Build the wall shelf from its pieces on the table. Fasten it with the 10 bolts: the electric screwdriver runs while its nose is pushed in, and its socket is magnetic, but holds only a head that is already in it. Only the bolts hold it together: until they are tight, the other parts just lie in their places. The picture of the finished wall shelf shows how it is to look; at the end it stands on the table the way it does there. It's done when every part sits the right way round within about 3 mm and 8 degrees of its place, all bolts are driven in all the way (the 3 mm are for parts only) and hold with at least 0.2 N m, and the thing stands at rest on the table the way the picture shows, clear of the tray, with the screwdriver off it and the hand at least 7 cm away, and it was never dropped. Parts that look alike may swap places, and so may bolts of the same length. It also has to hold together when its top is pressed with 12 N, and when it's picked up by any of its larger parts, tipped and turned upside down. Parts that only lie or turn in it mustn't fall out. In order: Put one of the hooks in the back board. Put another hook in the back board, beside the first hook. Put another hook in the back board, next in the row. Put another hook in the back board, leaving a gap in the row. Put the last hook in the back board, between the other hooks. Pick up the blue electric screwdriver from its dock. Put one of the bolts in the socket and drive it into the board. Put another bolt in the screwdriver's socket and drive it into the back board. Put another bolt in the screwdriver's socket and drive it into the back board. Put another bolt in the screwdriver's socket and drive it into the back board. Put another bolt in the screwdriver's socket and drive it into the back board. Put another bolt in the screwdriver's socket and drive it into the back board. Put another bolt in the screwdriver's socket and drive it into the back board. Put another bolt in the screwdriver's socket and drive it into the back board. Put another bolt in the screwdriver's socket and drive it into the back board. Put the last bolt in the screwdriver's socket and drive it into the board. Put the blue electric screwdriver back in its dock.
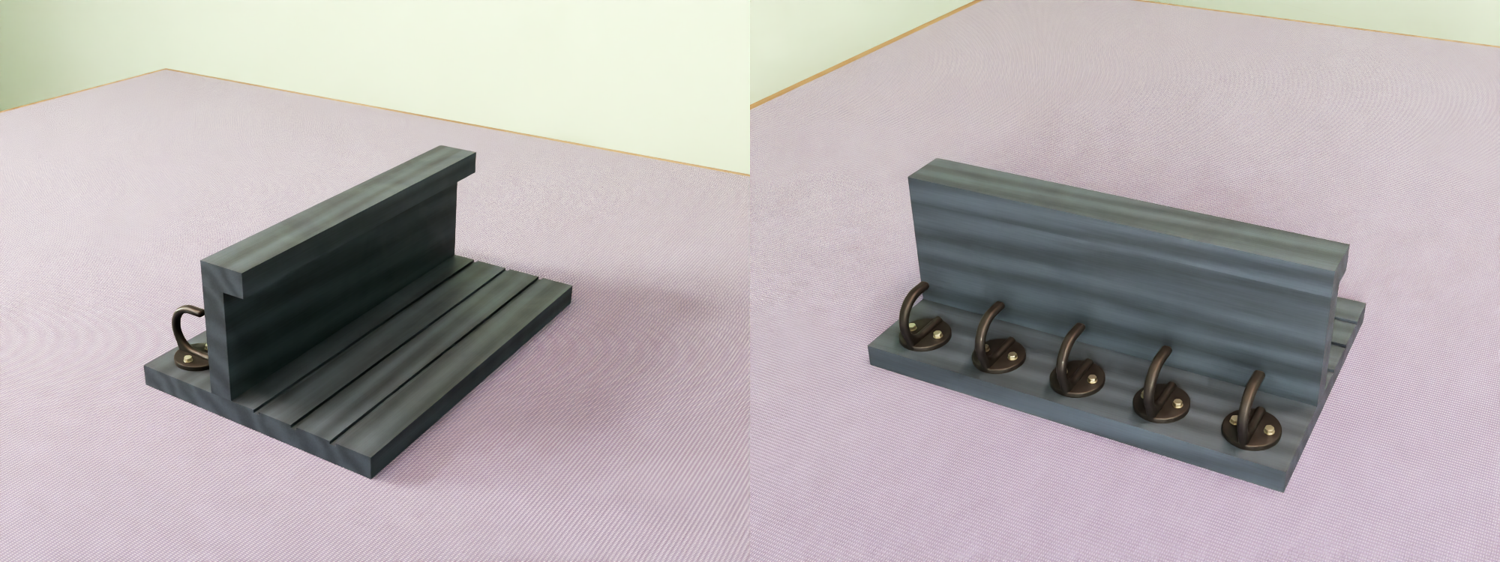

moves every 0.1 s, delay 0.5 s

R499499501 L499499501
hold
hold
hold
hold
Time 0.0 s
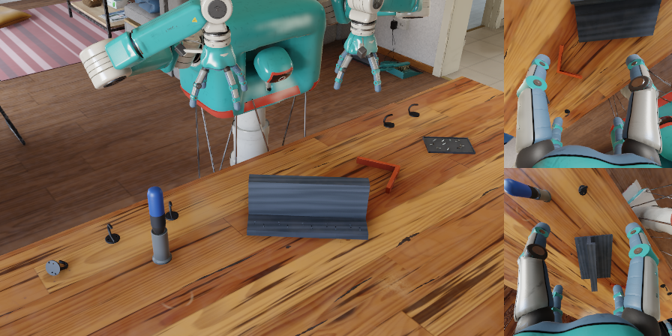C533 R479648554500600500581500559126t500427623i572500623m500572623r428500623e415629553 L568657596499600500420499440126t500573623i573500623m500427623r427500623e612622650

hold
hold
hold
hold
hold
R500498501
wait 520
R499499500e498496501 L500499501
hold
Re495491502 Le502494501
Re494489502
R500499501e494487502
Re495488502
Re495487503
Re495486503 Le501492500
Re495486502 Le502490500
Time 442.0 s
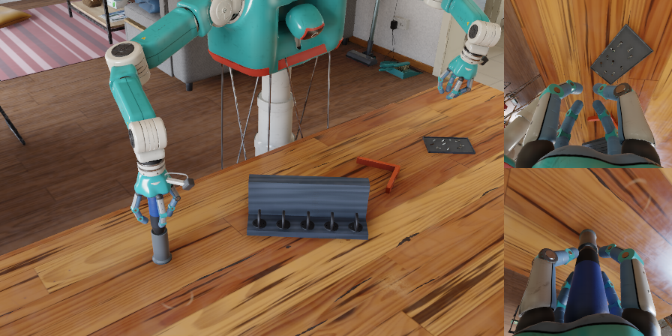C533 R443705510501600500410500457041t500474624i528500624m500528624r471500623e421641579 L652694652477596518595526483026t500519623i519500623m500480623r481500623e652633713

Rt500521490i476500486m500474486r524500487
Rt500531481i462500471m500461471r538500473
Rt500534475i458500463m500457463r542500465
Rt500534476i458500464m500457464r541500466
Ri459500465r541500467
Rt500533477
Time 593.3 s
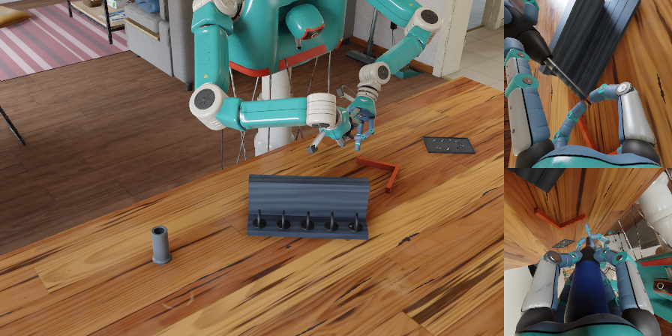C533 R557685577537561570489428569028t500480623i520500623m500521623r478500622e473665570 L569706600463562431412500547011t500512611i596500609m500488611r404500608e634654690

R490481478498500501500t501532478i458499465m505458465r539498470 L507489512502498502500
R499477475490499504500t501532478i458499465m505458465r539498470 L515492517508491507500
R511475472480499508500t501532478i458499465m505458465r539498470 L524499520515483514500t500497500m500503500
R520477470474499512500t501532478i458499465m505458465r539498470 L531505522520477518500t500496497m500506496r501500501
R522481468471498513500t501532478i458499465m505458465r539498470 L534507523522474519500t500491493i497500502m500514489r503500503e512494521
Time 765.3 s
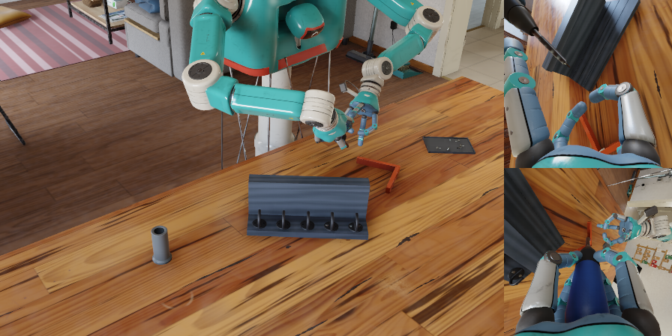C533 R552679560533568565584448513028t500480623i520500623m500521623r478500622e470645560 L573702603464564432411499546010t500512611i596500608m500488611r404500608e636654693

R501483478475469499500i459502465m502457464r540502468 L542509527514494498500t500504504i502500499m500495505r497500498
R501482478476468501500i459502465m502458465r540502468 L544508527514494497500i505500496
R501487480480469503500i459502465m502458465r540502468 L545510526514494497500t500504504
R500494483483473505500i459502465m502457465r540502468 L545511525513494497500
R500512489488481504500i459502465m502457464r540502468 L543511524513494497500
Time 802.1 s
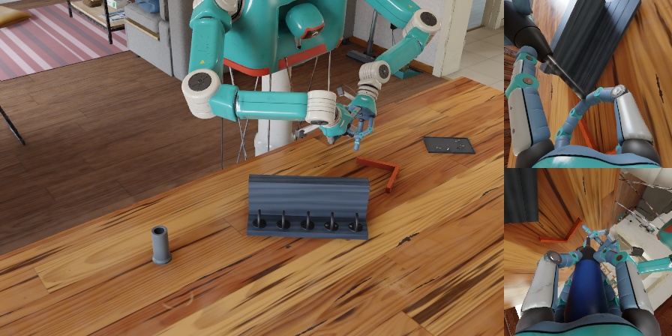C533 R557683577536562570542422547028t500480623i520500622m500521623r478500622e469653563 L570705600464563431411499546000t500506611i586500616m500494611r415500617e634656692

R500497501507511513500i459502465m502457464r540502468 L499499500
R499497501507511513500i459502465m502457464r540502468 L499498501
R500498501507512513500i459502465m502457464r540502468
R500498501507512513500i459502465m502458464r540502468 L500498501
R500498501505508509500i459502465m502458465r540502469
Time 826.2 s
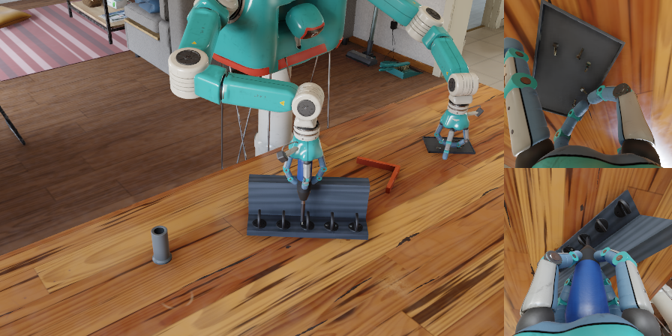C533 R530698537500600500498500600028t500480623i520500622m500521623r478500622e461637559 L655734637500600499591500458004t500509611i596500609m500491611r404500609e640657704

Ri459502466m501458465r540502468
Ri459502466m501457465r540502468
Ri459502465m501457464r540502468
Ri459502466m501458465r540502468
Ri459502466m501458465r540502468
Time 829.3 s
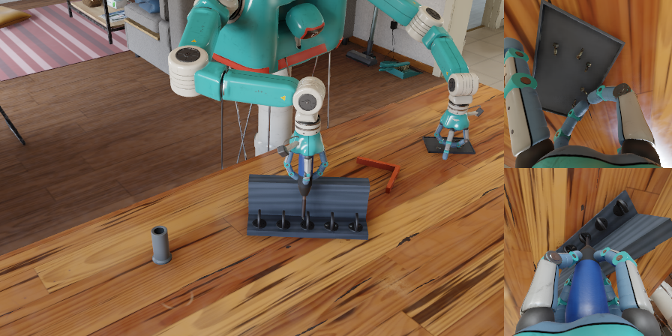C533 R530695537500600500498500600028t500480623i520500622m500521623r478500622e461636559 L655734637500600499591500458004t500509611i596500609m500491611r404500609e640657704

Ri459502465m501458464r540502468
Ri459502466m501457464r540502468
Ri459502466m501457464r540502468
Ri459502465m501458464r540502468
Ri459502465m501458464r540502468
Ri459502465m501458464r540502468
Ri459502466m501457464r540502468
Ri459502466m501457464r540502468
Ri459502465m501458464r540502468
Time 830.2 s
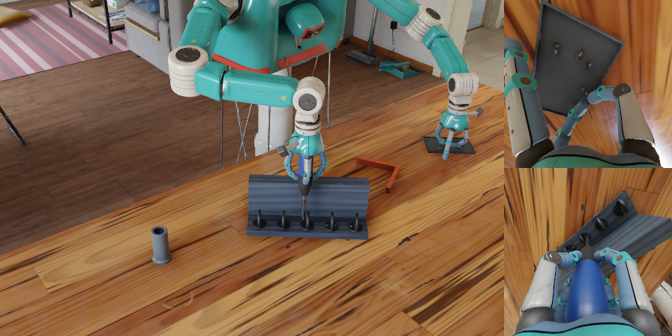C533 R530695537500600500498500600028t500480623i520500622m500521623r478500622e461636559 L655734637500600499591500458004t500509611i596500609m500491611r404500609e640657704

Ri459502465m501458464r540502468
Ri459502465m501458464r540502468
Ri459502466m501457464r540502468
Ri459502466m501457464r540502468
Ri459502465m501458464r540502468
Ri459502465m501458464r540502468
Ri459502465m501458464r540502468
Ri459502466m501457464r540502468
Ri459502466m501457464r540502468
Ri459502465m501458464r540502468
Ri459502465m501458464r540502468
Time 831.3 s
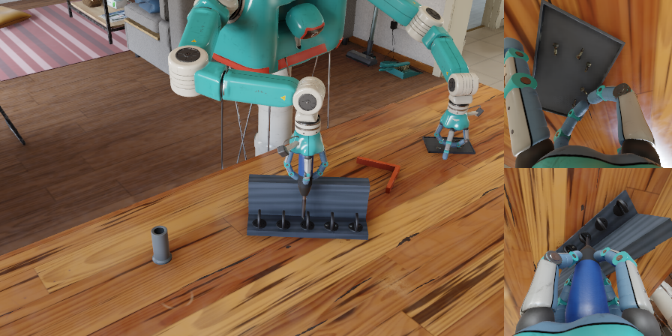C533 R530695537500600500498500600028t500480623i520500622m500521623r478500622e461636559 L655734637500600499591500458004t500509611i596500609m500491611r404500609e640657704

R499499500i459502465m501458464r540502468
R498501500i459502466m501457464r540502468
R499502501i459502466m501457464r540502468
R499502501i459502465m501458464r540502468
R499501501i459502465m501458464r540502468
R498501501i459502465m501457464r540502468
R499500501500500499500i459502466m501457464r540502468
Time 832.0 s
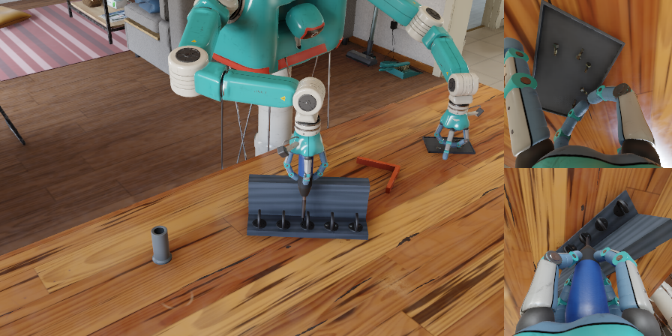C533 R530695537500600500498500600028t500480623i520500622m500521623r478500622e461636559 L655734637500600499591500458004t500509611i596500609m500491611r404500609e640657704

R499501501i459502465m501458464r540502468
R499501501i459502465m501458464r540502468
R499502501i459502465m501457464r540502468
R499503501i459502466m501458465r540502468
R499504501i459502466m501458465r540502468
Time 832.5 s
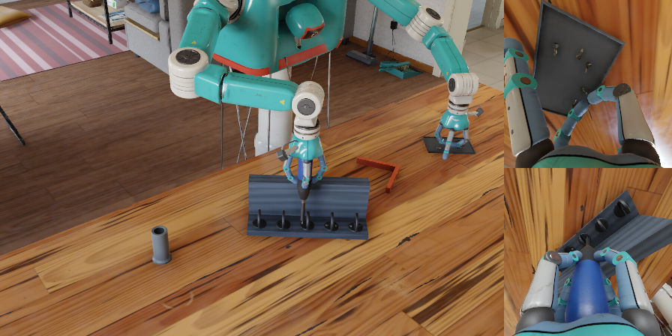C533 R530698537500600500498500600028t500480623i520500622m500521623r478500622e461637559 L655734637500600499591500458004t500509611i596500609m500491611r404500609e640657704

R499498500500500500500i459502466m501458465r540502468
R499497501i459502466m501458465r540502468
Ri459502466m501458465r540502468
Ri459502465m501457464r540502468
Ri459502466m501457464r540502468
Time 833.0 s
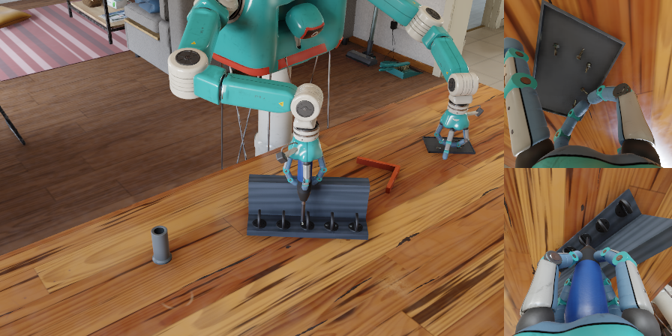C533 R530699537501600500498500600028t500480623i520500622m500521623r478500622e461638559 L655734637500600499591499458004t500509611i596500609m500491611r404500609e640657704

Ri459502466m501458465r540502468
Ri459502466m501458465r540502468
Ri459502466m501458465r540502468
Ri459502466m501457464r540502468
Ri459502466m501457464r540502468
Ri459502465m501458464r540502468
Ri459502465m501458464r540502468
Ri459502466m501458465r540502468
R499498501i459502466m501458465r540502468
R499495501501499501500i459502466m501457464r540502468
R500492500i459502466m501457464r540502468
R501489500i459502465m501457464r540502468
R501488500i459502465m501458464r540502468
R500489500i459502465m501458464r540502468
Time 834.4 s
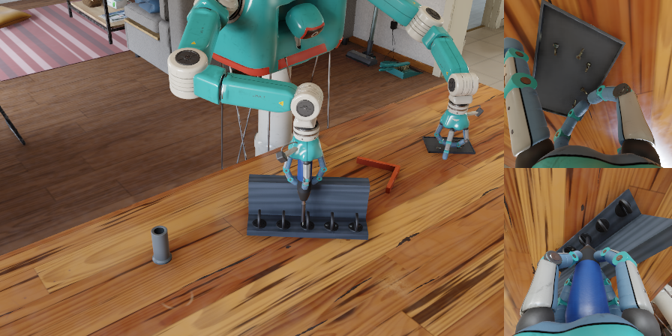C533 R530698537501600500498500600028t500480623i520500622m500521623r478500622e461638559 L655734637500600499591500458004t500509611i596500609m500491611r404500609e640657704

R500492500i459502465m501458464r540502468
Ri459502466m501457464r540502468
R500496501i459502466m501457464r540502468
Ri459502465m501458464r540502468
Ri459502465m501458464r540502468
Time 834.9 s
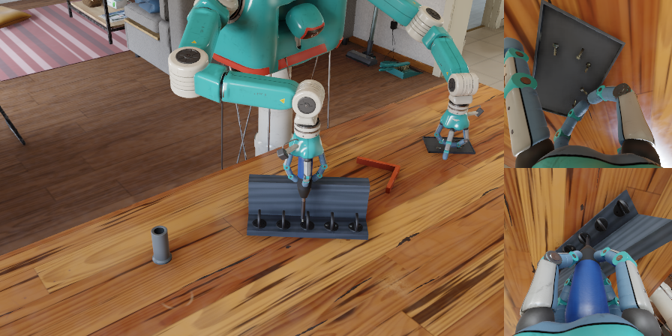C533 R530696537500600501498499600028t500480623i520500622m500521623r478500622e461636559 L655734637500600499591500458004t500509611i596500609m500491611r404500609e640657704

Ri459502465m501458464r540502468
Ri459502466m501457464r540502468
Ri459502466m501457464r540502468
Ri459502465m501458464r540502468
Ri459502465m501458464r540502468
Ri459502465m501458464r540502468
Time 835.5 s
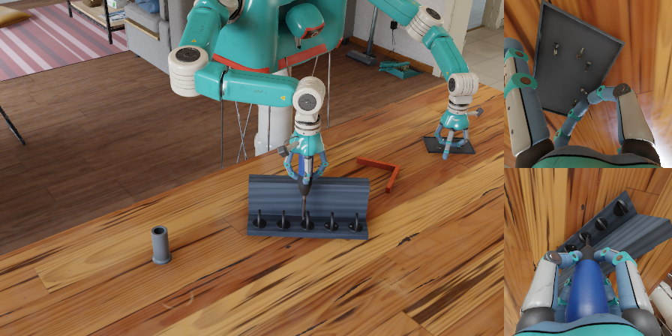C533 R530694537500600501498499600028t500480623i520500622m500521623r478500622e461636559 L655734637500600499591500458004t500509611i596500609m500491611r404500609e640657704

Ri459502466m501457464r540502468
Ri459502466m501457464r540502468
Ri459502465m501458464r540502468
Ri459502465m501458464r540502468
Ri459502465m501458464r540502468
Ri459502466m501457464r540503468
Ri459502466m501457464r540503468
Ri459502465m501458464r540503468
Ri459502465m501458464r540503468
Ri459502465m501458464r540503468
Ri459502466m501457464r540503468
Ri459502466m501457464r540503468
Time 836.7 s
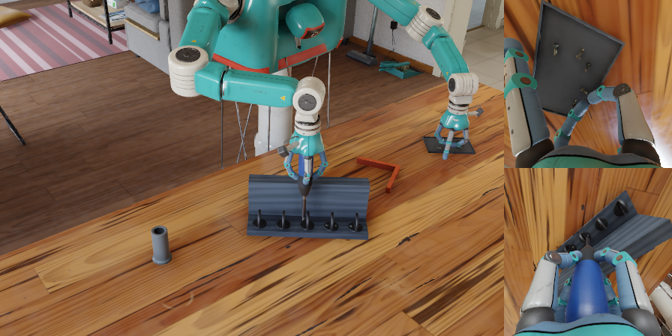C533 R530694537500600501498499600028t500480623i520500622m500521623r478500622e461636559 L655734637500600499591500458004t500509611i596500609m500491611r404500609e640657704

Ri459502465m501458464r540503468
Ri459502465m501458464r540503468
Ri459502465m501458464r540503468
Ri459502466m501457464r540503468
Ri459502466m501457464r540503468
Ri459502465m501458464r540503468
Ri459502465m501458464r540503468
Ri459502465m501458464r540503468
Ri459502466m501457464r540503468
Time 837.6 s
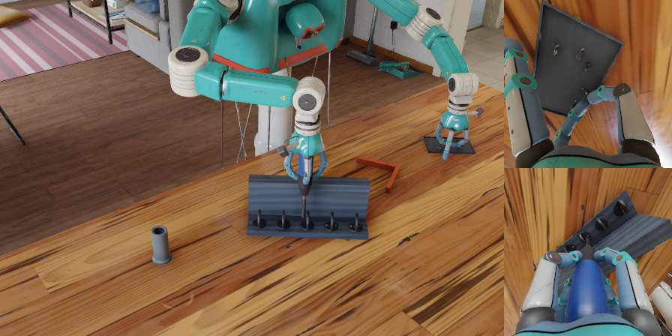C533 R530694537500600501498499600028t500480623i520500622m500521623r478500622e461636559 L655734637500600499591500458004t500509611i596500609m500491611r404500609e640657704

R500499501499500500500i459502466m501457464r540503468
R500501501i459502465m501458464r540503468
R500503501i459502465m501458464r540503468
R499502501i459502465m501457464r540503468
R499502502i459502466m501457464r540503468
R500502502i459502466m501457464r540503468
R500502501i459502465m501458464r540503468
R500501500i459502465m501458464r540503468
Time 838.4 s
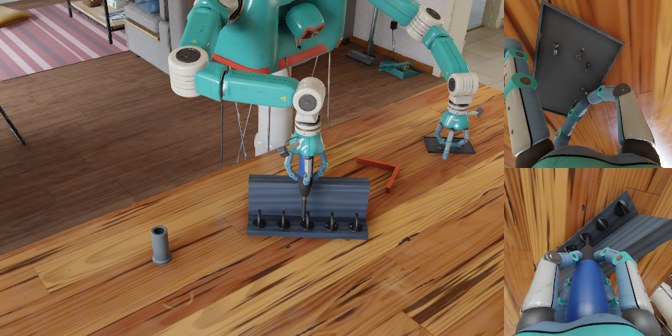C533 R530695537500600500498500600028t500480623i520500622m500521623r478500622e461636559 L655734637500600499591500458004t500509611i596500609m500491611r404500609e640657704

R499501500i459502465m501457464r540503468
R499503501i459502466m501458465r540503468
R499505502i459502466m501458465r540503468
R499498500i459502466m501458465r540503468
R499496500i459502466m501458465r540503468
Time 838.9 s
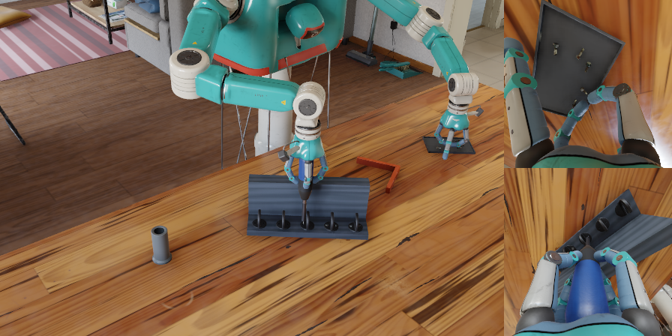C533 R531698537500600500498500600028t500480623i520500622m500521623r478500622e462638559 L655734637500600499591500458004t500509611i596500609m500491611r404500609e640657704

Ri459502466m501458465r540503468
Ri459502466m501457464r540503468
Ri459502466m501457464r540503468
Ri459502465m501458464r540503468
Ri459502465m501458464r540503468
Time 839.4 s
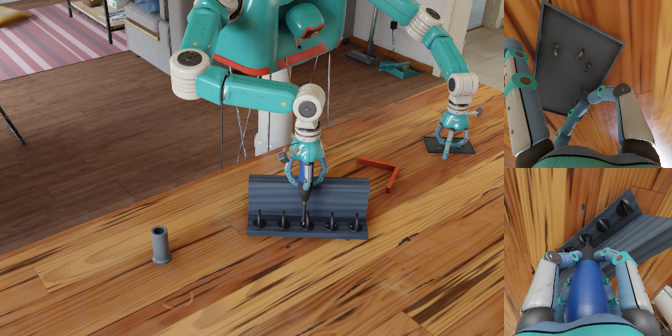C533 R531698537500600500498500600028t500480623i520500622m500521623r478500622e462638559 L655734637500600499591499458004t500509611i596500609m500491611r404500609e640657704

Ri459502466m501458464r540503468
Ri459502466m501458464r540503468
Ri459502466m501458464r540503468
Ri459502465m501458464r540503468
Ri459502465m501458464r540503468
Ri459502465m501458464r540503468
R499498501i459502466m501458464r540503468
R498495501i459502466m501458464r540503468
R498492501500501500500i459502465m501457464r540503468
R498489501i459502465m501457464r540503468
R499489501i459502465m501458464r540503468
R500490500i459502466m501458464r540503468
R500492500i459502466m501458464r540503468
Ri459502466m501457464r540503468
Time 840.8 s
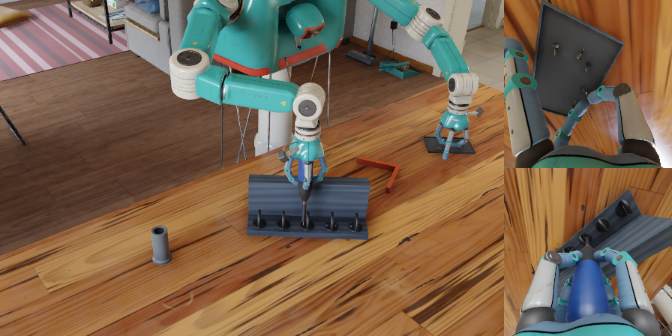C533 R530698537500600500498500600028t500480623i520500622m500521623r478500622e462638559 L655734637500600499591500458004t500509611i596500609m500491611r404500609e640657704

Ri459502466m501457464r540503468
Ri459502465m501458464r540503468
Ri459502465m501458464r540503468
Ri459502465m501458464r540503468
Ri459502466m501457464r540503468
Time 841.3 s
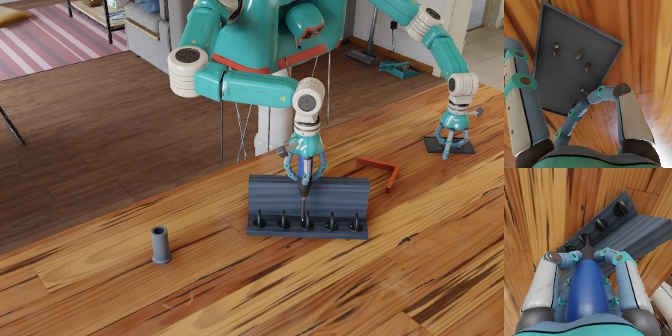C533 R530695537500600500498500600028t500480623i520500622m500521623r478500622e461636559 L655734637500600499591500458004t500509611i596500609m500491611r404500609e640657704

Ri459502466m501457464r540503468
Ri459502465m501458464r540503468
Ri459502465m501458464r540503468
Ri459502465m501458464r540503468
Ri459502466m501457464r540503468
Ri459502466m501457464r540503468
Ri459502465m501458464r540503468
Ri459502465m501458464r540503468
Ri459502465m501458464r540503468
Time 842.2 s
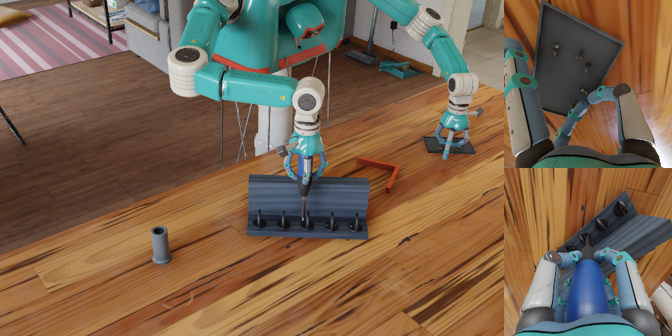C533 R530695537500600500498500600028t500480623i520500622m500521623r478500622e461636559 L655734637500600499591500458004t500509611i596500609m500491611r404500609e640657704

Ri459502466m501457464r540503468
Ri459502466m501457464r540503468
Ri459502465m501458464r540503468
Ri459502465m501458464r540503468
Ri459502465m501458464r540503468
Ri459502466m501457464r540503468
Ri459502466m501457464r540503468
Ri459502465m501458464r540503468
Ri459502465m501458464r540503468
Ri459502465m501458464r540503468
Ri459502466m501457464r540503468
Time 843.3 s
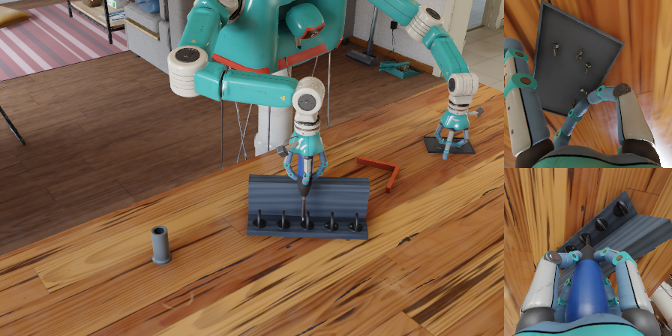C533 R530695537500600500498500600028t500480623i520500622m500521623r478500622e461636559 L655734637500600499591500458004t500509611i596500609m500491611r404500609e640657704

Ri459502466m501457464r540503468
Ri459502465m501458464r540503468
Ri459502465m501458464r540503468
Ri459502465m501458464r540503468
Ri459502466m501457464r540503468
Ri459502466m501457464r540503468
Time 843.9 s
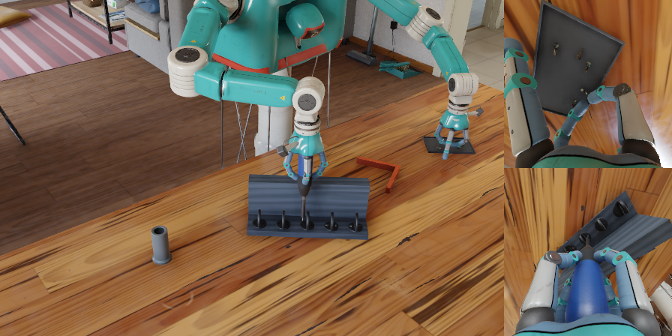C533 R530695537500600500498500600028t500480623i520500622m500521623r478500622e461636559 L655734637500600499591500458004t500509611i596500609m500491611r404500609e640657704

Ri459502465m501458464r540503468
Ri459502465m501458464r540503468
R500499502i459502465m501458464r540503468
R500501502i459503466m501457464r540503468
R500502502i459503466m501457464r540503468
R499502501i459503466m501457464r540503468
R499501501i459503465m501458464r540503468
R499501501i459503465m501458464r540503468
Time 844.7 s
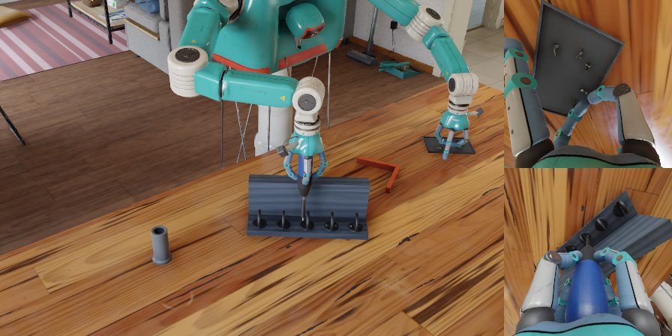C533 R530695537500600500498500600028t500480623i520500622m500521623r478500622e461636559 L655734637500600499591500458004t500509611i596500609m500491611r404500609e640657704

R499501501i459503466m501457464r540503468
R499501501i459503466m501457464r540503468
R499501501i459503465m501458464r540503468
R500501501i459503465m501458464r540503468
R499503501i459503466m501457464r540503468
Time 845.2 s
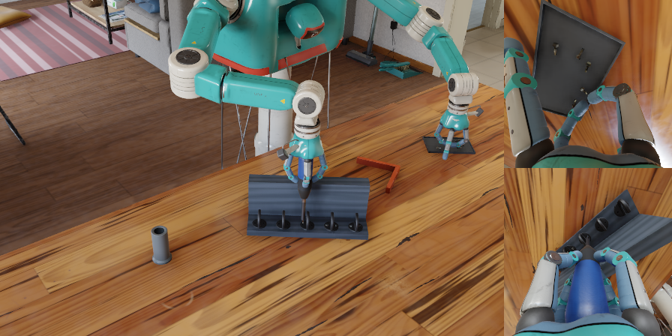C533 R530697537500600500498500600028t500480623i520500622m500521623r478500622e461637559 L655734637500600499591500458004t500509611i596500609m500491611r404500609e640657704

R499502500i459503466m501457464r540503468
R499500500i459503466m501457464r540503468
Ri459503465m501458464r540503468
Ri459503465m501458464r540503468
Ri459503466m501458464r540503468
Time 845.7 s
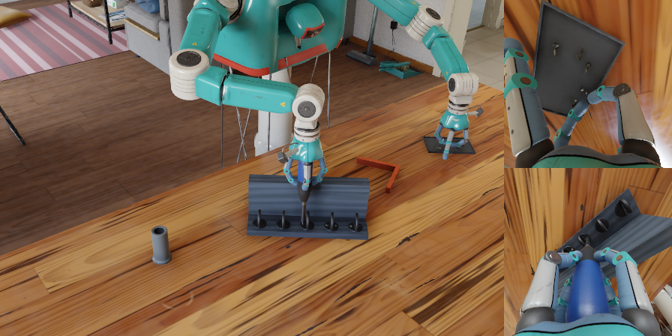C533 R530699537500600500498500600028t500480623i520500622m500521623r478500622e461638559 L655734637500600499591500458004t500509611i596500609m500491611r404500609e640657704

Ri459503466m501458464r540503468
Ri459503466m501458464r540503468
Ri459503465m501458464r540503468
Ri459503465m501458464r540503468
Ri459503465m501458464r540503468
Ri459503466m501458464r540503468
R499501501i459503466m501458464r540503468
R499502501i459503465m501458464r540503468
R499502501i459503465m501458464r540503468
R499502501i459503465m501458464r540503468
R499502501i459503466m501458464r540503468
R499503501i459503466m501458464r540503468
R499503501i459503465m501458464r540503468
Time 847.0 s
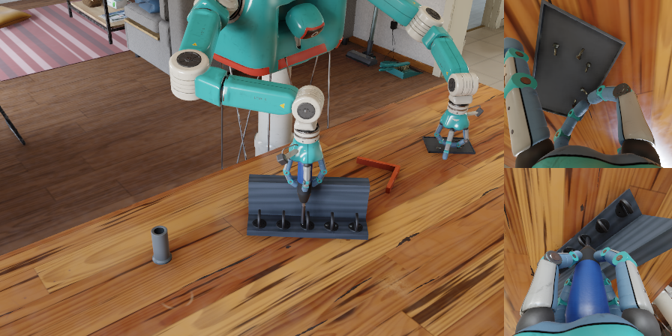C533 R530700537500600500498500600028t500480623i520500622m500521623r478500622e461639559 L655734637500600499591500458004t500509611i596500609m500491611r404500609e640657704

R499504501i459503465m501458464r540503468
Ri459503466m501458464r540503468
R499503501i459503466m501458464r540503468
R499504501i459503465m501458464r540503468
Ri459503465m501458464r540503468
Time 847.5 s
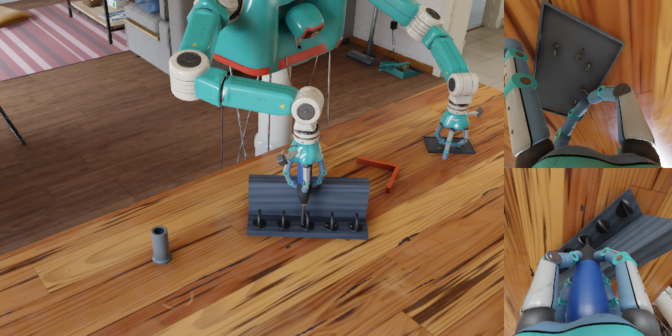C533 R530701537500600499498501600028t500480623i520500622m500521623r478500622e461639559 L655734637500600499591499458004t500509611i596500609m500491611r404500609e640657704

R499504501i459503466m501458465r540503468
Ri459503466m501458465r540503468
Ri459503466m501458465r540503468
Ri459503466m501458465r540503468
Ri459503466m501458465r540503468
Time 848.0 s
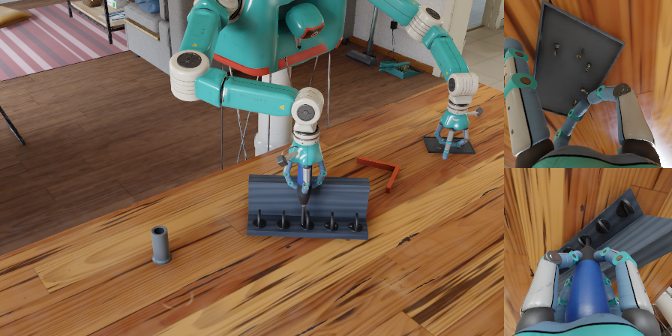C533 R530701537501600499498501600028t500480623i520500622m500521623r478500622e462639559 L655734637500600499591499458004t500509611i596500609m500491611r404500609e640657704

Ri459503466m501458465r540503468
Ri459503465m501458464r540503468
Ri459503465m501458464r540503468
Ri459503466m501458465r540503468
Ri459503466m501458465r540503468
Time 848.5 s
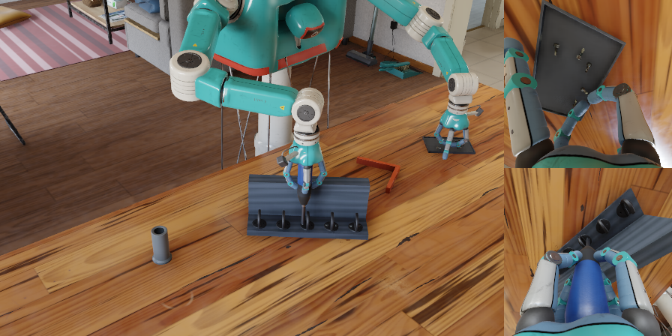C533 R530702537500600499498501600028t500480623i520500622m500521623r478500622e462639559 L655734637500600499591499458004t500509611i596500609m500491611r404500609e640657704

Ri459503466m501458465r540503468
Ri459503465m501458464r540503468
Ri459503465m501458464r540503468
Ri459503466m501458465r540503468
Ri459503466m501458465r540503468
